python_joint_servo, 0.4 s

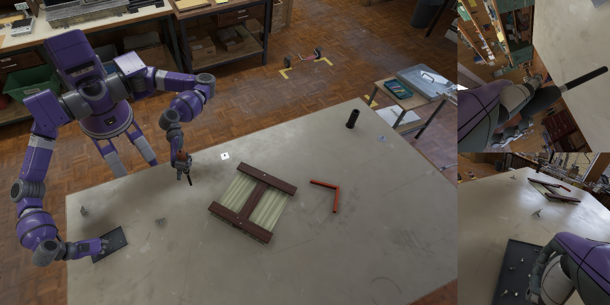R joints 69 48 -33 67 94 -84 -62, 511 -302 23, -20 8 -98, 39 92 0, 0, tips 18 40 106, 20 52 108, 7 45 65, -10 42 57. L joints 108 52 -73 120 28 -60 -18, 625 152 311, 86 39 -34, -38 92 10, 0, tips 66 -96 78, 21 -30 73, 5 -26 65, -11 -25 60. Torso joints 382. Base. Camera 1162 -44 1119, -51 33 -79, 60 80 -5
right.servo_j([1.209, 0.829, -0.579, 1.173, 1.640, -1.460, -1.078])
right.gripper.move(0.000)
right.move_thumb(0.018, 0.040, 0.106)
right.move_index(0.020, 0.052, 0.108)
right.move_middle(0.007, 0.045, 0.065)
right.move_ring(-0.010, 0.042, 0.057)
left.servo_j([1.894, 0.907, -1.266, 2.098, 0.494, -1.043, -0.323])
left.gripper.move(0.000)
left.move_thumb(0.066, -0.096, 0.078)
left.move_index(0.021, -0.030, 0.073)
left.move_middle(0.005, -0.026, 0.065)
left.move_ring(-0.011, -0.025, 0.060)
torso.move(0.382)
base.move(0.000, 0.000, 0.000)

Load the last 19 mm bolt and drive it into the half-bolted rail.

right.servo_j([1.212, 0.835, -0.576, 1.186, 1.643, -1.468, -1.065])
right.move_thumb(0.018, 0.043, 0.104)
right.move_index(0.020, 0.049, 0.106)
right.move_middle(0.007, 0.045, 0.064)
right.move_ring(-0.010, 0.042, 0.058)
left.servo_j([1.896, 0.906, -1.265, 2.098, 0.502, -1.045, -0.324])
left.move_thumb(0.065, -0.096, 0.079)
left.move_index(0.021, -0.030, 0.069)
left.move_middle(0.005, -0.029, 0.061)
left.move_ring(-0.011, -0.028, 0.055)
